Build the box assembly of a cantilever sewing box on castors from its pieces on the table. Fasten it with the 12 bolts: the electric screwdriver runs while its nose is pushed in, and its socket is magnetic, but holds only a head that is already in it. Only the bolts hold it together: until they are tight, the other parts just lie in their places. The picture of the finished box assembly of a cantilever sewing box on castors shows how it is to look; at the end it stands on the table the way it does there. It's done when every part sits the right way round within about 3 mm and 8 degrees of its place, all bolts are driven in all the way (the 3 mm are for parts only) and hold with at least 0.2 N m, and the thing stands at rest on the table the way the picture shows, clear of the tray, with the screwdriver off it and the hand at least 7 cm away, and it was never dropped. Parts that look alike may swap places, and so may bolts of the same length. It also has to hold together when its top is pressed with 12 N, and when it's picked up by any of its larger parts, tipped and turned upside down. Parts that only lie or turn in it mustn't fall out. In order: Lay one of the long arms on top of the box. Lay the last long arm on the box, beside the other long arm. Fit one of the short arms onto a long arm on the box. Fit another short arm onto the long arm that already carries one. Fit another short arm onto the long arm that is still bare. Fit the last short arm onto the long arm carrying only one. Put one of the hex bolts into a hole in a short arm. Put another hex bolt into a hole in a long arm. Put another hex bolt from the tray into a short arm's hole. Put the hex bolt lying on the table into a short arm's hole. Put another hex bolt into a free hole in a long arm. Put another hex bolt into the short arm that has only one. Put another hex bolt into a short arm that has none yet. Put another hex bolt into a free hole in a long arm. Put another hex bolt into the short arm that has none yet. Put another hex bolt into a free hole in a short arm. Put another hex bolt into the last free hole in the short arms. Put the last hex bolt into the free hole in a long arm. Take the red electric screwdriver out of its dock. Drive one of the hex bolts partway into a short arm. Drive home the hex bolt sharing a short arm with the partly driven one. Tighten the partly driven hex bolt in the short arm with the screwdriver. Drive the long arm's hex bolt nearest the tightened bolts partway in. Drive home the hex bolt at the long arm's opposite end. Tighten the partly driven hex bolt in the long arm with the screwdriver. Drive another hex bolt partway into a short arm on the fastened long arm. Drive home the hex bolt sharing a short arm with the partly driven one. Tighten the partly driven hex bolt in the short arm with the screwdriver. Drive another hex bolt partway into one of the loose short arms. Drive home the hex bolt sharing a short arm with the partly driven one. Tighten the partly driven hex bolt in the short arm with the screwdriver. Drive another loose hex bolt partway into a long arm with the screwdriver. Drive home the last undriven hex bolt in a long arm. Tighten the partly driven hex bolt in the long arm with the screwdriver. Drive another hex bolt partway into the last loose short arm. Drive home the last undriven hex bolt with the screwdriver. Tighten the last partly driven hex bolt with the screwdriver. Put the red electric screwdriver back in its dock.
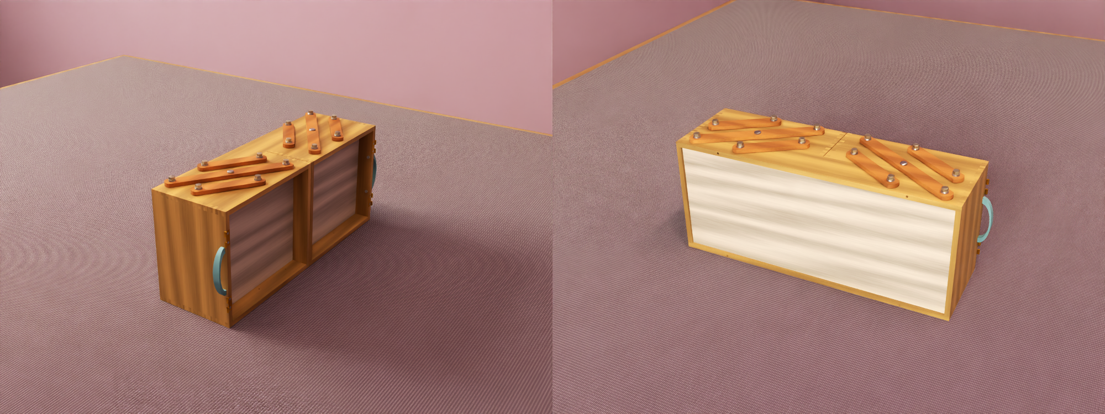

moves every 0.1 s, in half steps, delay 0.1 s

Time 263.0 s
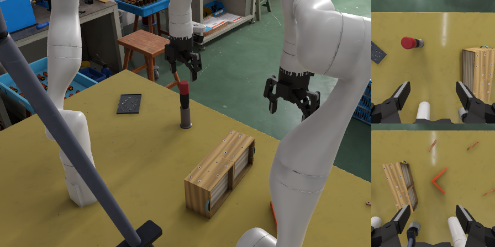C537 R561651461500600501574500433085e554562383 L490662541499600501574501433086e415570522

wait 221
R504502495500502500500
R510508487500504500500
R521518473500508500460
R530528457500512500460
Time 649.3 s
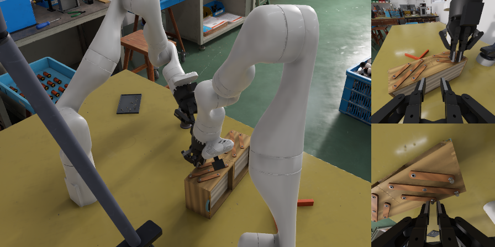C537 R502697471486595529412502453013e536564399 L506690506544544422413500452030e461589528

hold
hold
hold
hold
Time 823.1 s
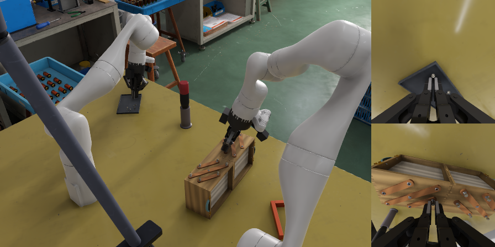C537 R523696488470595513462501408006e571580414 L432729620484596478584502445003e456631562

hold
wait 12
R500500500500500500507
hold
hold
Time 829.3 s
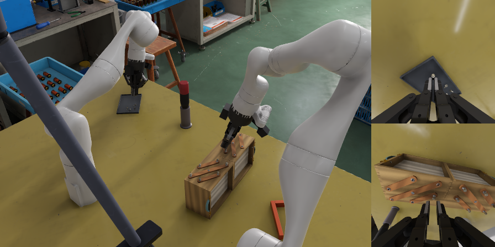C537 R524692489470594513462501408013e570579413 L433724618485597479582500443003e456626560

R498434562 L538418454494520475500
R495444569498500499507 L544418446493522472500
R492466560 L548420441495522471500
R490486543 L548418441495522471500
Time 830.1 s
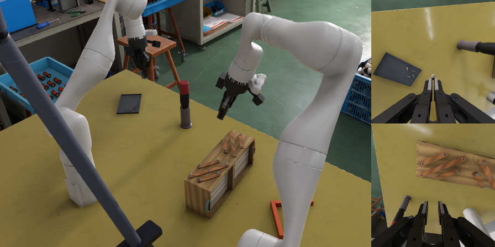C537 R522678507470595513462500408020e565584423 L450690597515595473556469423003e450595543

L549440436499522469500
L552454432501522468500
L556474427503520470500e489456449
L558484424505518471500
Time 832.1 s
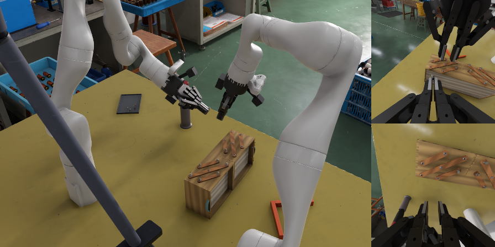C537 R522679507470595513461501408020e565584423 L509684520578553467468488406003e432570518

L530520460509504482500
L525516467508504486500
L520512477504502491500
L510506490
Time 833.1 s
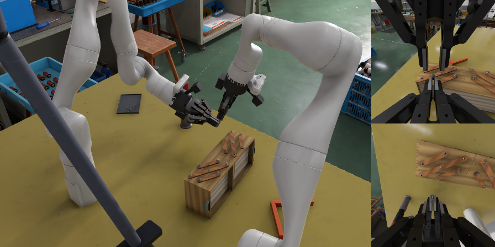C537 R522679507470595513462501408020e565584423 L516688510584544467464499407003e438577527

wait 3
R497504500
R496506502500498500492
R494512501
R495514504
R493516502
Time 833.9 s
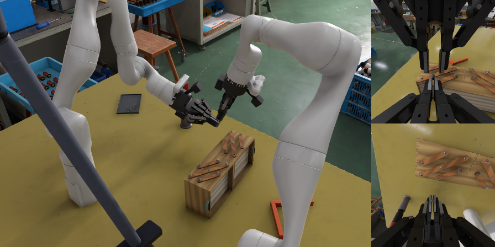C537 R521680508470595513462501407011e565585424 L516688510584544467464499407003e438577527

R495514504
R498510503
R499506502
hold
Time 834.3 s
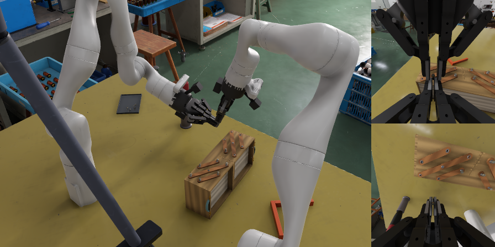C537 R520683508470595513462501407012e565586426 L516688510584544467464499407003e438577527

R500502500
hold
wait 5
R500500500500500500497
hold
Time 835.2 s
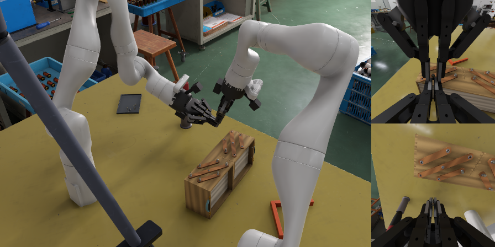C537 R520683508470595513462501407012e565586426 L516688510584544467464499407003e438577527

R500500500500500500494
hold
hold
hold
R500500500500502500497
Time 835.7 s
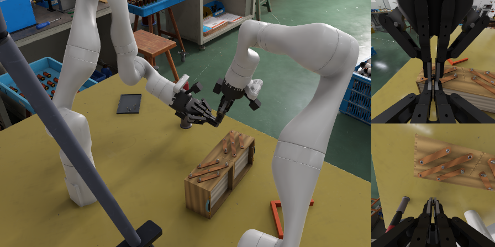C537 R520683508470595513462501407006e565586426 L516688510584544468464499407003e438577527

hold
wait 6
L500500500500500500524
hold
hold
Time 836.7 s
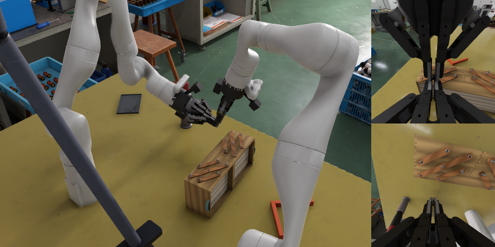C537 R520683508470595513462501408006e565586426 L516688510584544468464499407003e438577527

hold
hold
hold
hold
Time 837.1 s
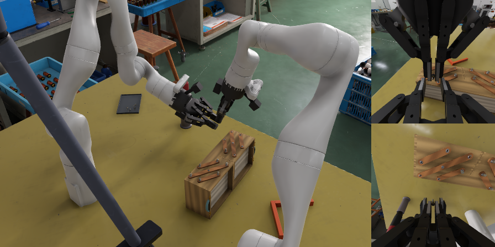C537 R520683508470595513462501408006e565586426 L516688510584544468464499407030e438577527

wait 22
R504498498 L495502504
R508498493 L487504507503500500500
R515498481 L475508513506502499500
R518502466497498500500 L469508517508506499500
R526504447496500502500 L466510525517510498500
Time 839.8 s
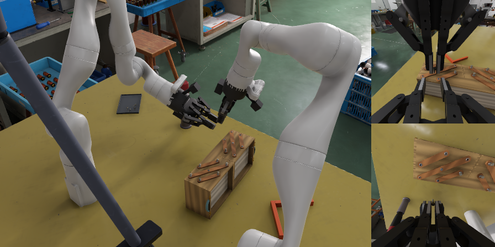C537 R521683507470595513462501408006e566585424 L514689511584544468464501407030e436577528

R529510429495500504500 L468508529524516495500
R528512421495500504500 L471508528528518496500
R523516424494500505500 L474510528531520496500
R516516439495500504500 L477510527532522497500
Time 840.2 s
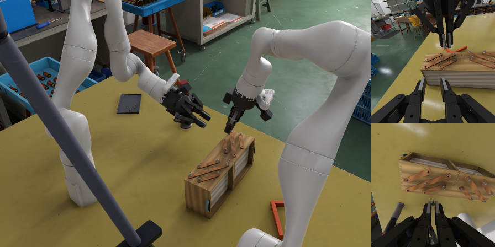C537 R527685493469595510462497408006e571581415 L507691517582547467455516412030e433577529

R512518458496500502500 L475510529532522497500
R504514478 L475510529531522496500
R503512492 L473512529531522496500
L474510528531522496500
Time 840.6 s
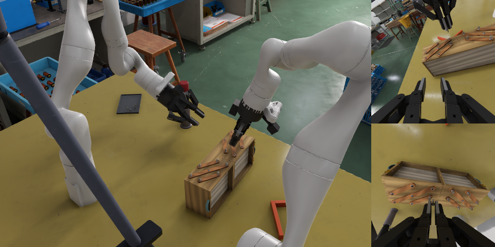C537 R530688484467594508462494408006e573579409 L502693522578553466443537427030e431576528

R501504498 L475510526531524496500
L477510527529524495500
L477508527529524495500
L477508527528524496500
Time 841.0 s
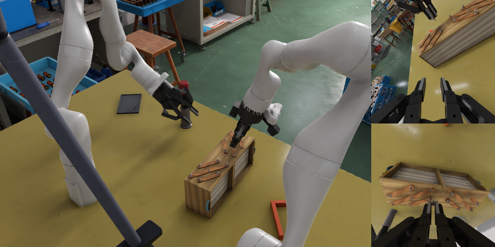C537 R530689483467594507462494408006e574579409 L496695528574558466434553448030e429575529

L475508526525524497500
L475510529525524497500
L475510529526524495500
L475510529528526496500
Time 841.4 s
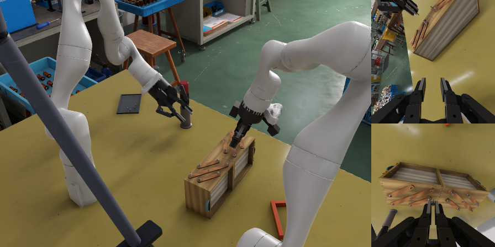C537 R530689483467594507462494408006e574579409 L491697533570563465428564471030e427575530

L474510528528528496500
L477510527526528495500
L475510529526528495500
L475510529525528497500
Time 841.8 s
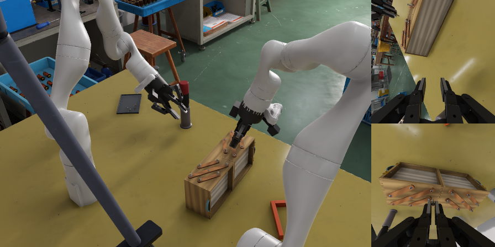C537 R530689483467594507462494408006e574579409 L486699539565567465428569499030e425576531

L474508531525528497500
L474510528524528495500
L474510528524530495500
L474510528524530495500
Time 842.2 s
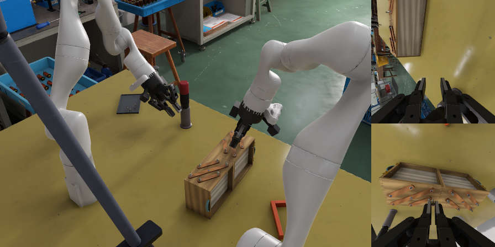C537 R530689483467594507462494408006e574579409 L480701545560572464433569527030e423577532

L474510528524530495500
L474510528524530495500
L475510529522530497500
L475510529522530497500
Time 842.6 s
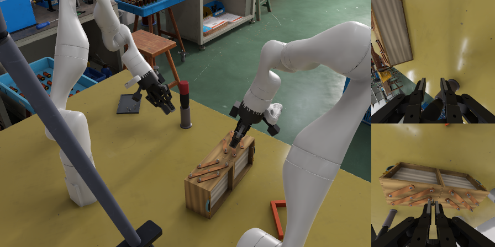C537 R530689483467594507462494408006e574579409 L474703551555576464444565552030e421578535

L477510527521532496500
L475508529521532496500
L474508528520532497500
L474508528520532497500
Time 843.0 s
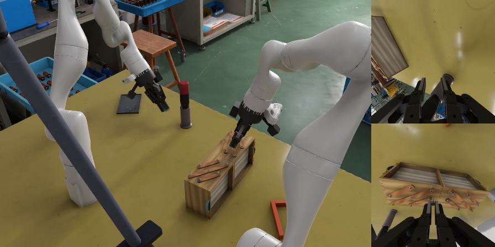C537 R530689483467594507462494408006e574579409 L469705557549580465460556573030e420579537

L477510527520534497500
L475510526518534496500
L475508526518534496500
L473510529518534496500
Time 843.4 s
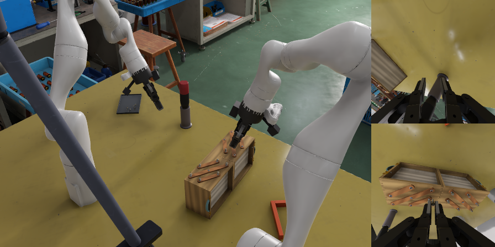C537 R530689483467594507462494408006e574579409 L464707562542584465481545587030e418581539

L475510529518534496500
L474510528517534498500
L473506529517534498500
L473510529515534497500
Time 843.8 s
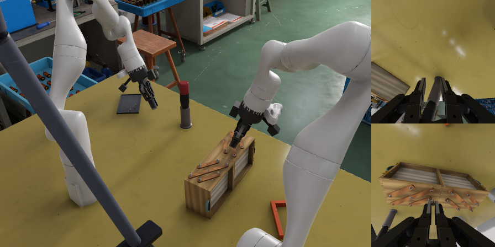C537 R530689483467594507462494408006e574579409 L458709568536587467505534594030e416582541

L473512529514534498500
L477510527512534497500
L477508527512534497500
L474510528512534497500
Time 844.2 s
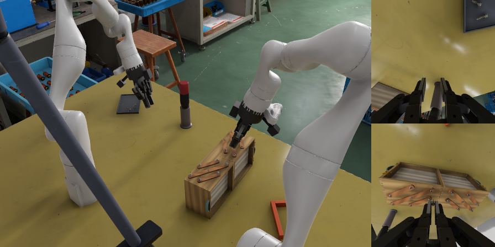C537 R530689483467594507462494408006e574579409 L452711575530590468530523593030e414585544

L477510527514536498500
L473508529513536500500
L474508528511536498500
L474508528510536497500
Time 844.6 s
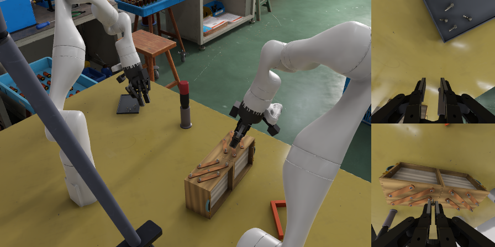C537 R530689483467594507462494408006e574579409 L447713581523592469553514583030e412587547

L475508526510536497500
L475510526511538498500
L474512528511538498500
L475510529508538499500e502516514
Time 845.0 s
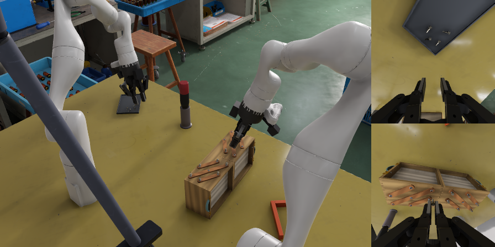C537 R530689483467594507462494408006e574579409 L441715587517594471574507567030e410590550

L474510531508536499500
L478512526506534499500
L480518523506530499500
L487522517506522499500
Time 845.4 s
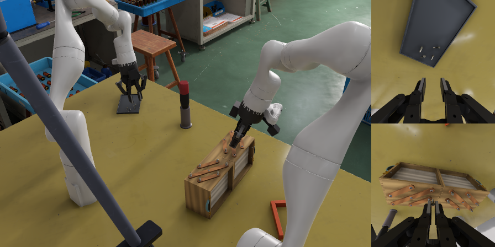C537 R530689483467594507462494408006e574579409 L436717593511596473589503545030e409594553

L492526511503512500500
L496524502502506501500
L498514503
L500508500
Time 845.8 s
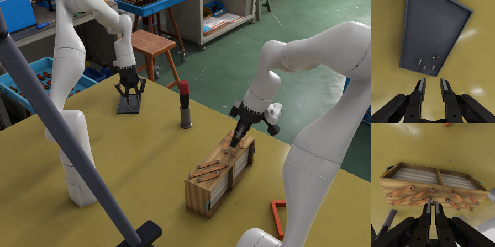C537 R530689483467594507462494408006e574579409 L434722595508596474594502535030e409597556

hold
hold
hold
hold
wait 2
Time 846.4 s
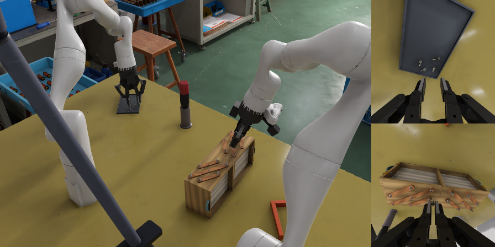C537 R530689483467594507462494408006e574579409 L434723595508596474594502535030e409597556

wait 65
L500500500500500500481
hold
hold
hold
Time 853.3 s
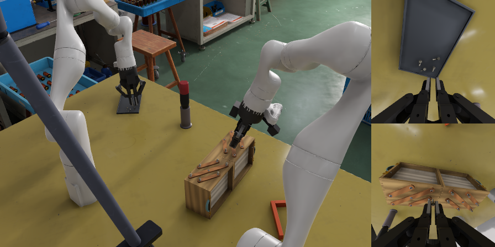C537 R530689483467594507462494408006e574579409 L434723595508596474594502535011e409597556

hold
L501504498
L501512498500502500500
L500520497498504499500
L498522499500504500500
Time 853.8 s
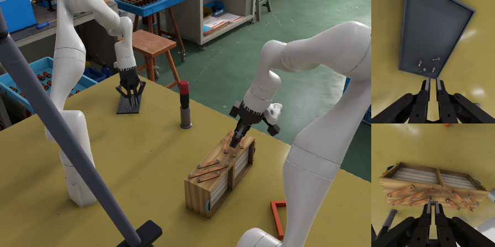C537 R530689483467594507462494408006e574579409 L434724595508596474594502535011e409598557

L499518502
L500516500500502500500
L498514499
L499508502
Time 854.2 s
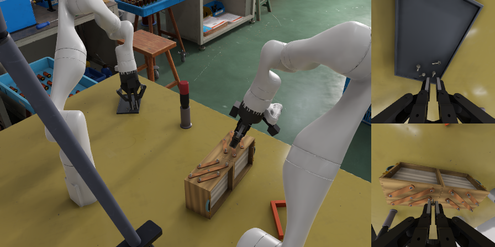C537 R530689483467594507462494408006e574579409 L434728595507596474595502533011e409600559

hold
L500502500
hold
L500502500500500500496
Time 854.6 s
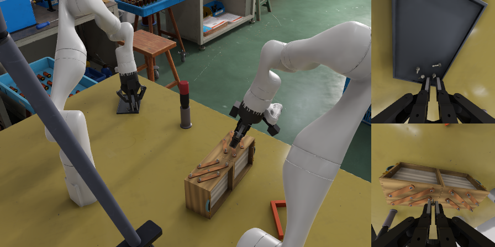C537 R530689483467594507462494408006e574579409 L434729595507596474595502532011e409601559

L502502501
hold
hold
hold
hold
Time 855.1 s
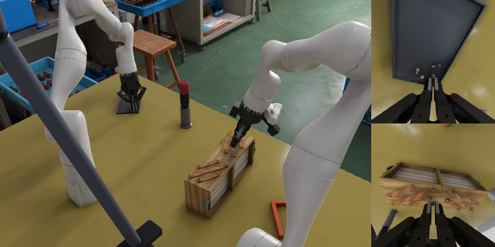C537 R530689483467594507462494408006e574579409 L434729595507596474595502532003e409601559

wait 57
R500502500
R500508500
R500514500
R501516498
R501514498
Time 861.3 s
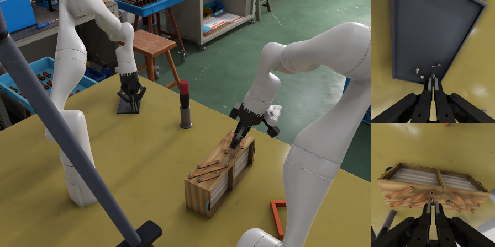C537 R530691484467594507462494408006e574580410 L434729595507596474595502532003e409601559

R503514500
R502514501
R501514498
R501514498
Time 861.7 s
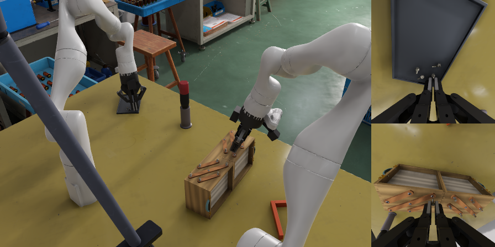C537 R530694484467594507462494408006e575581411 L434729595507596474595502532003e409601559

R502514501
R502512501
hold
hold
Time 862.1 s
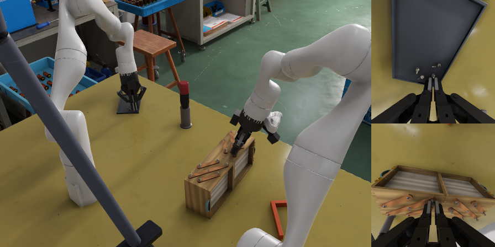C537 R530697483467594507462494408006e575582412 L434729595507596474595502532003e409601559

hold
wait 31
R500500500500500497500
R500500500499500494500
hold
